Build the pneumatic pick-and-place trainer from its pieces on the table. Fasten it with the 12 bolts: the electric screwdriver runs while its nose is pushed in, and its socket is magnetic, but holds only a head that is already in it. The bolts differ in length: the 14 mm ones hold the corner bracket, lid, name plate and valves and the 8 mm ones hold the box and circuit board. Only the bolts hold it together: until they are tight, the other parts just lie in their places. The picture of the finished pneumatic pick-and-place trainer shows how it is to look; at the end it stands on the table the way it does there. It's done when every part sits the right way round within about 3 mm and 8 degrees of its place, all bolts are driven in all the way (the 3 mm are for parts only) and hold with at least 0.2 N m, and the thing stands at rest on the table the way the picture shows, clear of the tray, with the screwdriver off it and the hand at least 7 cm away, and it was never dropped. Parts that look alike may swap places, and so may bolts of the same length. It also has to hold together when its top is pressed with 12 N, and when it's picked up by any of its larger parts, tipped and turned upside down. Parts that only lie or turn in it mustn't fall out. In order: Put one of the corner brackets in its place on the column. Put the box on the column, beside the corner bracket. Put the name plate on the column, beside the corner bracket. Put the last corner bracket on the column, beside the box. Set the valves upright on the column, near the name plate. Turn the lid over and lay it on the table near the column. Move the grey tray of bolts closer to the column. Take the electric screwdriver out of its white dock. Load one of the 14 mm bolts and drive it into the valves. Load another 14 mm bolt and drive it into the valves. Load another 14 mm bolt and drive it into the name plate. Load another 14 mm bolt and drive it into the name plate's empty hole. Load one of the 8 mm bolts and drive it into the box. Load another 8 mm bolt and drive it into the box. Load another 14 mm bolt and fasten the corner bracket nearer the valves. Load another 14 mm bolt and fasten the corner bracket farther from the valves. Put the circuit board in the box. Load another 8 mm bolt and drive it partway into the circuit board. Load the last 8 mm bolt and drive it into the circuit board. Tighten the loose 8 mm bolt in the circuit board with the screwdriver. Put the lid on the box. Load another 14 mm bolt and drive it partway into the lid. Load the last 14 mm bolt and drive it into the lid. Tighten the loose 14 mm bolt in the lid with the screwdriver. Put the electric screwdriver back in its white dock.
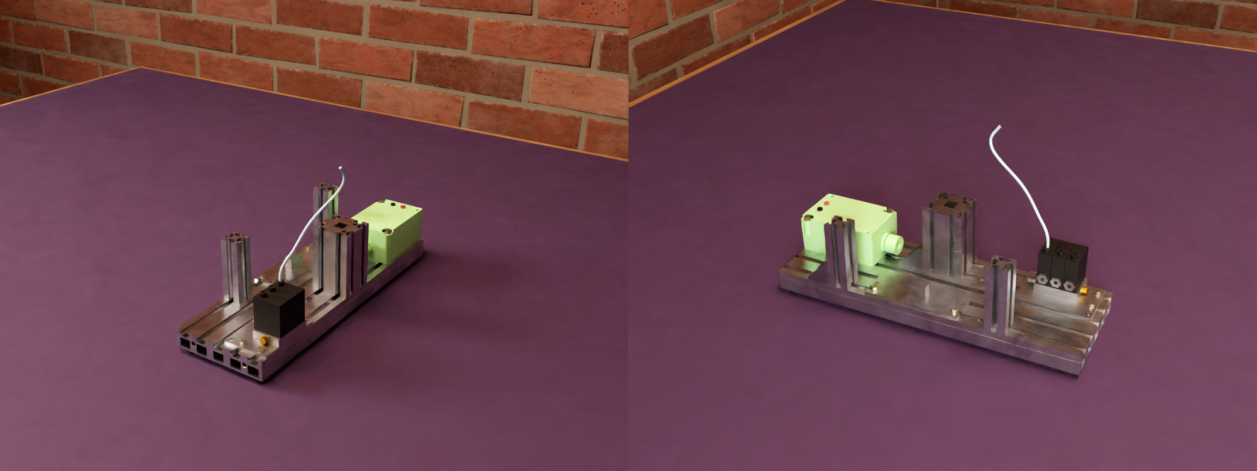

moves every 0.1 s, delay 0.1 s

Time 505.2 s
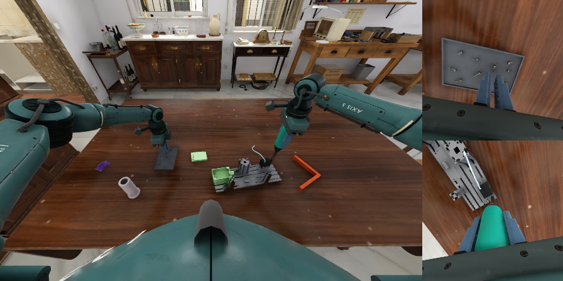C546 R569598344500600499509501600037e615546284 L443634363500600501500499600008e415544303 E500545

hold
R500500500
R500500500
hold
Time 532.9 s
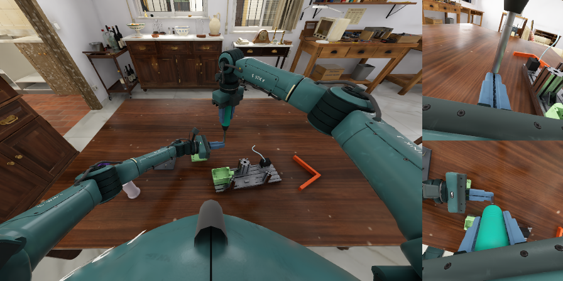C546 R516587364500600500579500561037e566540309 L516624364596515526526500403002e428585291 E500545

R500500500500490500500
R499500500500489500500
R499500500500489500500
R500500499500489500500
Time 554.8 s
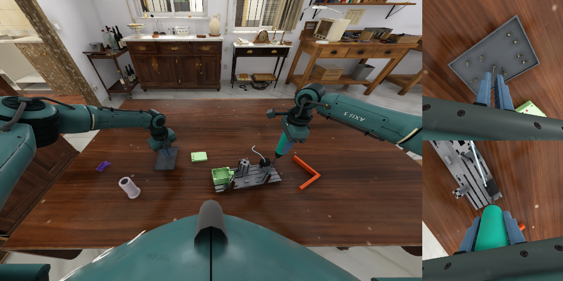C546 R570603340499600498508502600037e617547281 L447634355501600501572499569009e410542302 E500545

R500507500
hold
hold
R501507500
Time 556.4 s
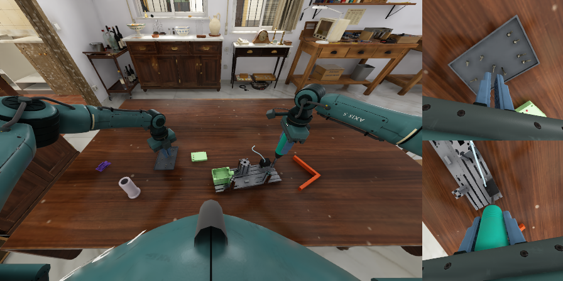C546 R570603340499600498508502600037e617548281 L447634355501600501572499569009e410542302 E500545

hold
hold
hold
hold
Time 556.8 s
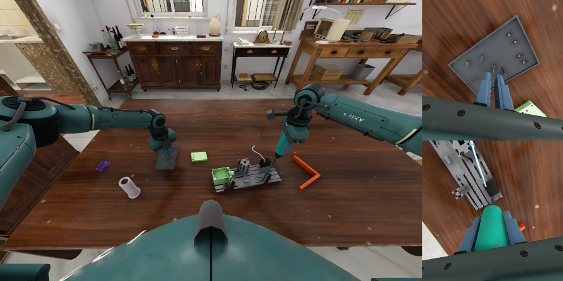C546 R570603340500600498508502600037e617548281 L447634355501600501572499569009e410542302 E500545

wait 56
R501505500
R501503500 L500503500500499500500
R501500500 L500505500500497500500
R500496500 L500509500500495501500
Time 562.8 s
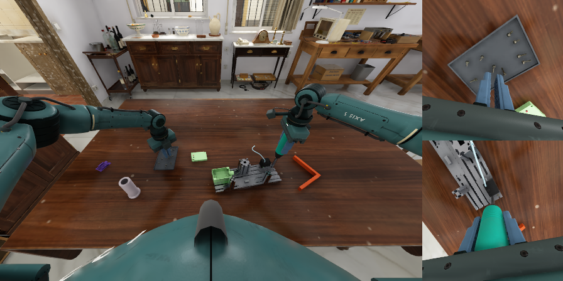C546 R570603339499600498508502600037e617547281 L447635355501600501571499571009e410542302 E500545

R500491500 L500512500500494501500
R500485500 L500512500
R500478500 L500510499500498500500
R500479499 L500508499
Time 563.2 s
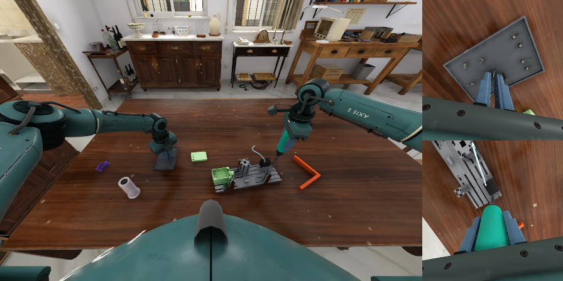C546 R570597339499600499508501600037e618546281 L447639355500600501566500575009e412545302 E500545

R500482499 L500506500
R500487500
R500491500 L501502500500500500492
R500495500
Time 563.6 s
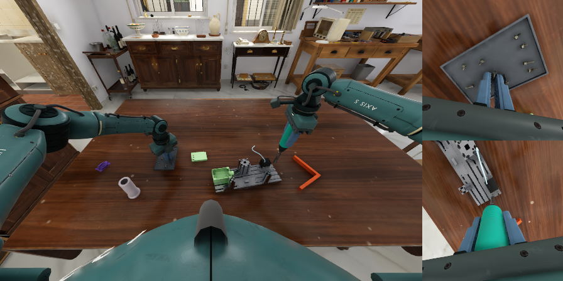C546 R570592339499600499508501600037e618544281 L447641355500600501566500575009e412546302 E500545

hold
L499501499
R499498500
R499495500 L499498499
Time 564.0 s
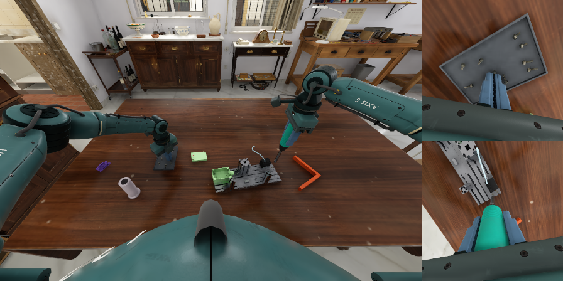C546 R570591339499600499508501600037e617544281 L447641355500600501566500575002e412546302 E500545

R499491500500501500500 L499495500
R496486502500503500500 L500488501501501500500
R490483504500505500500 L501482500502502499500
R478483509500509500500 L503477502506506498500e489481496
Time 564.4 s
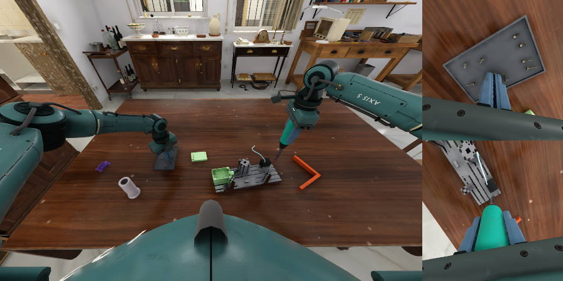C546 R568587340499600499512502599037e616542283 L447636355500600502567498574002e410543301 E500545

R466485514501514500500 L504477503510511498500
R456489519501519500500 L509479506517517496500
R449494523500523500500 L514482506522523495500
R446494525500524500500 L521484507524526494500
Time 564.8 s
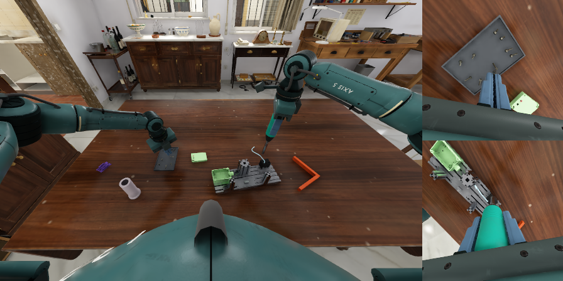C546 R551584348499600499538502593037e603541295 L451629357508597524582480554002e402537297 E500545

R447494524501524499500 L527487508525527494500
R447494523501524499500 L533490508526527493500
R448495523501523500500 L537494507526528493500
R452497522501521500500 L542497507527528493500
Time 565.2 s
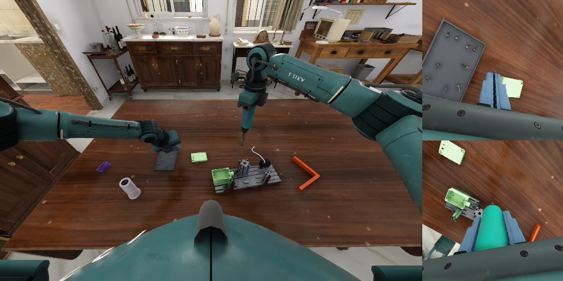C546 R531582356499600499564501577037e588540303 L462625360528584547592462513002e398538295 E500545

R462501518501517500500 L544498507527527493500
R474505512501512500500 L547500507527527493500
R485508507501507500500 L549501507527528494500
R495509503501503500500 L549502505527527494500
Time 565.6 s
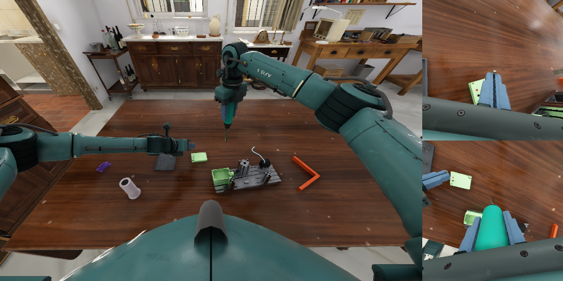C546 R517583363500600500579500561037e569538309 L481624363557559557582458461002e398552293 E500545

R499507501 L549502504527527493500
L547503503526527493500
R500500500 L545503502526527494500e537540502
L540502501524524494500
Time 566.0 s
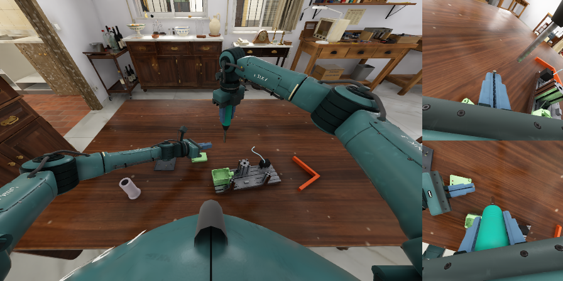C546 R516585363500600501580500560037e568539309 L504625364585529543550479416002e411575291 E500545

L535500501521521494500
L524498500516516496500
L516499499510511498500
L507499500505505499500
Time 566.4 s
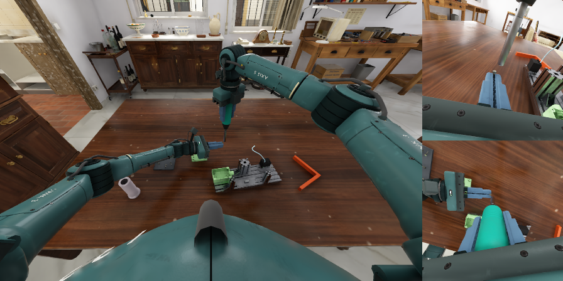C546 R516584363500600501580500560037e568539309 L514624365595516528528497404002e424581293 E500545

hold
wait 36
R500499500
R500500500
R499501501
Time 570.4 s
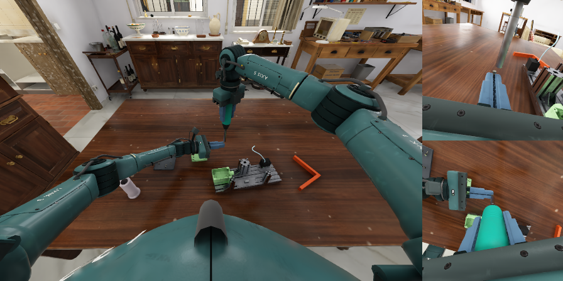C546 R516585363500600501580500560037e568539309 L516624365596515525526499403002e427581294 E500545

R498502502
R499502502
R499502501
R500502500
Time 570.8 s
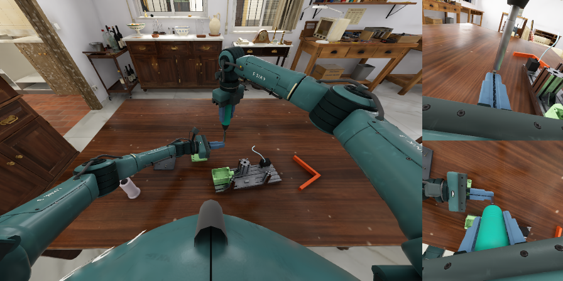C546 R516586364500600501580500560037e567540309 L516624365596515525526499403002e427581294 E500545

R500501500
hold
hold
hold
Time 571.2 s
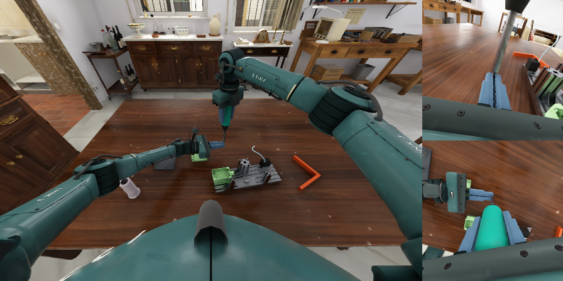C546 R516587364500600501580500560037e567540309 L516624365596515525526499403002e427581294 E500545

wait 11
R500499500
R500500500
hold
R500500500
R500500500500498500500
R500500500500495500500
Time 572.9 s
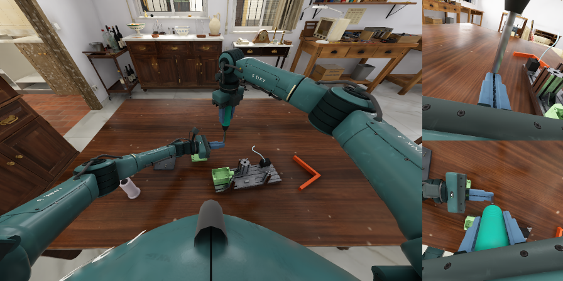C546 R516587364500600501580500560037e567540309 L516624365596515525526499403002e427581294 E500545

R500500499500492500500
R500500499500490500500
R500499499500489500500
R500499500500489500500
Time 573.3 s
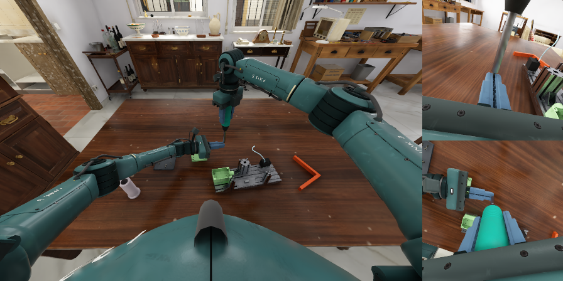C546 R516587364500600501572500569037e567540309 L516624365596515525526499403002e427581294 E500545

R500499500500488500500
R500499500499488501500
R500499499500488500500
R500499499500489500500
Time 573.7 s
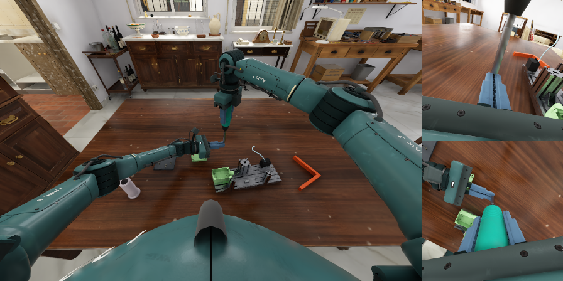C546 R516588364499600500559500581037e567540309 L516624365596515525526499403002e427581294 E500545

R500498499500489500500
R500499500499489500500
R500499500499488500500
R500499500499488500500
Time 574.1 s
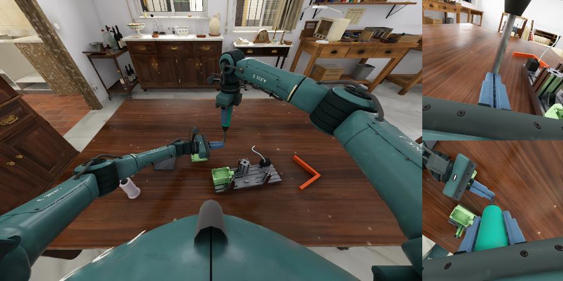C546 R516588364499600500545500589037e567540309 L516624365596515525526500403001e427581294 E500545

R500498499500489500500
R501499499500489500500
R501499500500489500500
R501499500499489500500
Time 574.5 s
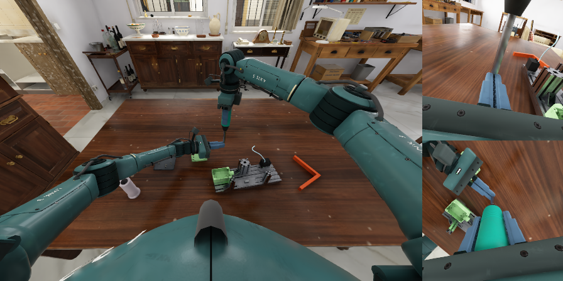C546 R516587364499600500531500595037e567540309 L516624365596515525526499403002e427581294 E500545

R500499500499488500500
R500498499500488500500
R500498499500489500500
R500498499499489500500
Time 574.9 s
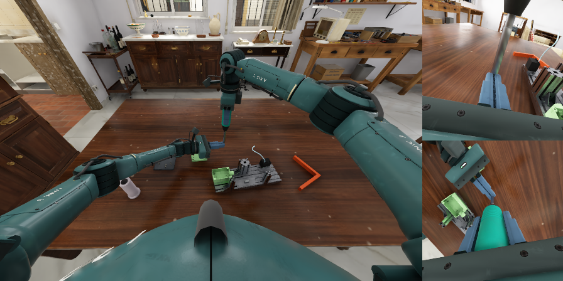C546 R516587364499600500513500599037e567540309 L516624365596515525526499403001e427581294 E500545

R500499500499489500500
R500499499499488499500 L500500500
R500499499500488500500
R501498499500489500500
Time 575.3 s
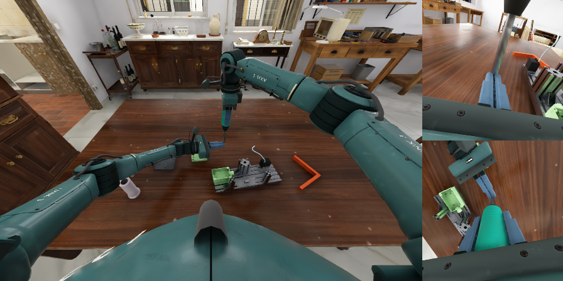C546 R516588364500600500496500600037e567540309 L516624364596515525526500403002e427581294 E500545

R501498499499489500500
R500499499499489500500
R500499499499492499500
R500499499499496499500
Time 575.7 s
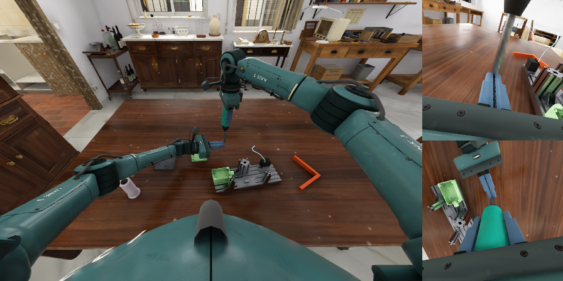C546 R516588364499600500481500598037e567539309 L516624364596515525526500403001e427581294 E500545

R500499500499498500500
hold
R500499499
R500500499
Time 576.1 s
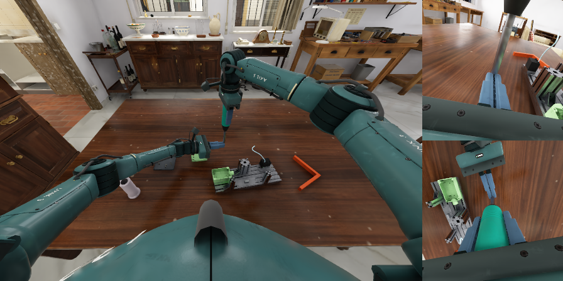C546 R516588364499600499478501598037e567539309 L516624364596515525526499403001e427581294 E500545

hold
hold
hold
hold
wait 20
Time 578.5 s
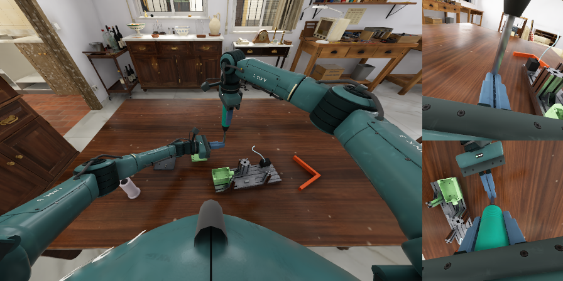C546 R516588364499600499478500598037e567540309 L516624364596515525526500403001e427581294 E500545

hold
L500500500500500500515
L500500500500500500513
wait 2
L499500499
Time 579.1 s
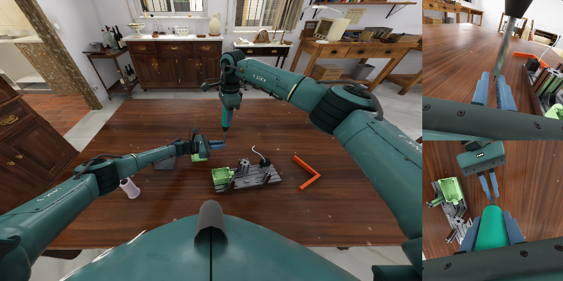C546 R516588364499600499478501598037e567540309 L516624365596515525526500403014e427581294 E500545

R500498500501500500500 L497500498
L493499498
R500497500 L488498497
R501497499 L482498496500501503503
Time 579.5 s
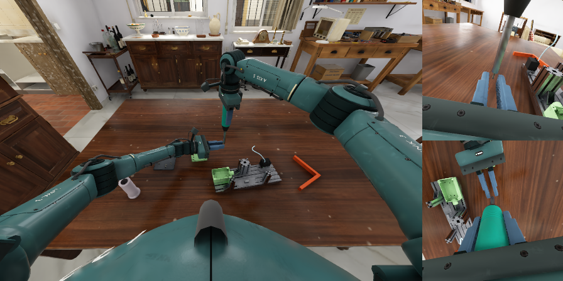C546 R516588364499600499478500598037e567540309 L514624364596515525526499403014e424581293 E500545

R503496495500501500500 L473500495500502509500
R507494490500502500500 L466501496499504516494
R513492481500503500500 L460504496498506524500
R519489474500504500500 L456506497498508530497e480442517
